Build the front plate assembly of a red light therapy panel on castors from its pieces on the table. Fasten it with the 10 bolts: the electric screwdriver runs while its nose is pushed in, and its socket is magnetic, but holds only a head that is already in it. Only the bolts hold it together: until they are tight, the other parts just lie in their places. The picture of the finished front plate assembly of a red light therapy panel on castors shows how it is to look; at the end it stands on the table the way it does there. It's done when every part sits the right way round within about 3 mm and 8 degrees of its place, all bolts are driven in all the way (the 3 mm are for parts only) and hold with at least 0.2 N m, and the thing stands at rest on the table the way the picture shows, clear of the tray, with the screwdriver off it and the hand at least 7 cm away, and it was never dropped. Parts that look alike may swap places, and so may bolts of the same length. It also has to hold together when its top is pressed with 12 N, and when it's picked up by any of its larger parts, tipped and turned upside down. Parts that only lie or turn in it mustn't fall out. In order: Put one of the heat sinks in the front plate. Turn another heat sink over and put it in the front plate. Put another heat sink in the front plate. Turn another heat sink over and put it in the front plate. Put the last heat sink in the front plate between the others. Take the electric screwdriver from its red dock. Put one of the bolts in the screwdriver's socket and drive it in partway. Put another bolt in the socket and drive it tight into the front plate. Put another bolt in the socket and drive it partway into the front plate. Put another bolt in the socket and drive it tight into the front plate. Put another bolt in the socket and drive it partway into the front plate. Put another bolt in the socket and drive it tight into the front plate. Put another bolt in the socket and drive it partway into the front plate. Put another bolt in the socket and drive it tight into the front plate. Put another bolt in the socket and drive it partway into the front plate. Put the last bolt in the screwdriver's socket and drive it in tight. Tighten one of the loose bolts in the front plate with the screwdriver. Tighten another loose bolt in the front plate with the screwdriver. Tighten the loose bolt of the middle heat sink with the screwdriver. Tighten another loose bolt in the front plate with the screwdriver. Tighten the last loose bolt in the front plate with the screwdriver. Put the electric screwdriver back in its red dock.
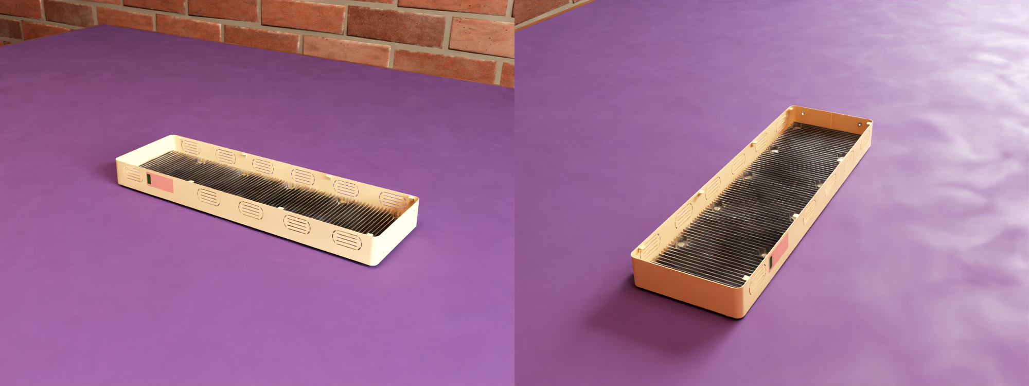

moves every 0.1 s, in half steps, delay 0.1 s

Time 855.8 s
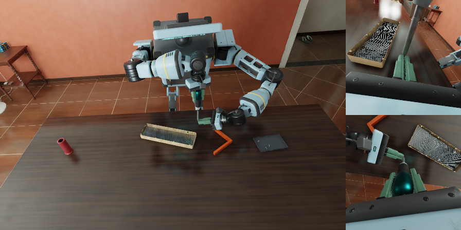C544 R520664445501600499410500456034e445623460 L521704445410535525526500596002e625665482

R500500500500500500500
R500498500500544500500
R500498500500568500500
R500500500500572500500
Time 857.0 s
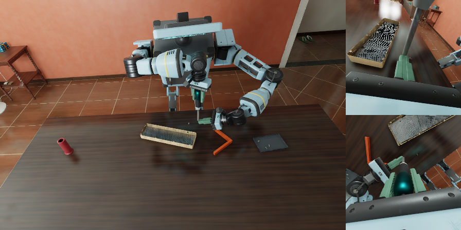C544 R520664445499600499417500556034e446619461 L521704445410535525526500596000e625665482

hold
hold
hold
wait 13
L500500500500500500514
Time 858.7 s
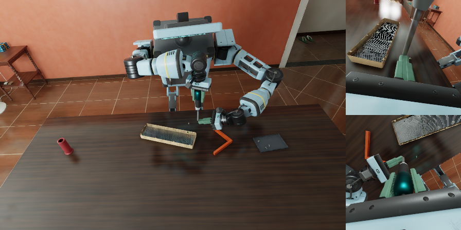C544 R520664445499600499408500539034e446620461 L521704445410535525526500596000e625665482

L500500500500500500510
hold
hold
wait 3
R500494500
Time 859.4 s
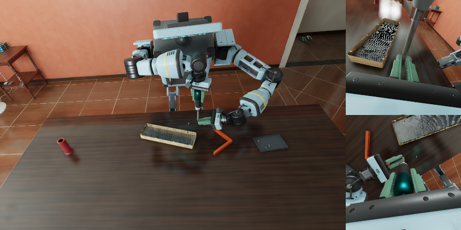C544 R520664445499600499408500539034e446620461 L521704445410535525526500596010e625665482

R499490502
R499484502
R500484500
R500486500
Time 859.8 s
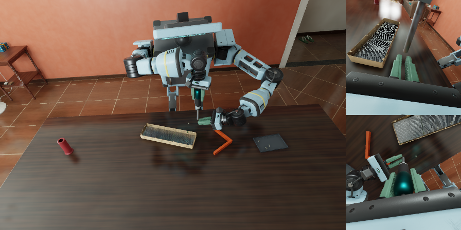C544 R520662445499600499408500539034e446619461 L521704445410535525526500596010e625665482

R500490500
R497492498
R490494493500498500500 L497500500
R474496484 L489500495498500496500
